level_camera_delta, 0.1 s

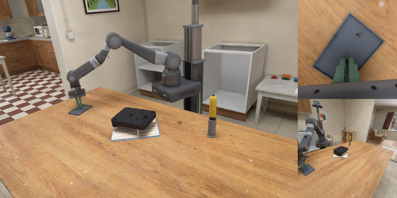R -543 605 1347, 2 100 -8, -96 0 -27, 6. Base. Camera 630, -3 40 92, 100 8 0

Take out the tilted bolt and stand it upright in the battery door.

R503486498504498498498 B500500500
